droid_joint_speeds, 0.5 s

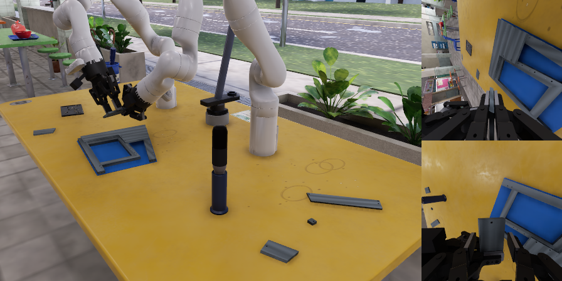R joints 16 43 -24 77 -15 57 -12, 491 75 187, -16 45 -88, 19 -86 -48, 54. L joints 4 33 5 127 -86 57 -114, 446 80 167, 15 -81 -57, -10 56 -82, 5. Camera 914 1144 536, -56 -73 -39, -79 61 0

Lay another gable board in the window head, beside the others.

[0.01, 0.01, 0.00, 0.00, 0.00, -0.02, 0.00, 0.36, 0.00, 0.00, 0.00, 0.00, 0.00, 0.00, 0.00, 1.00]
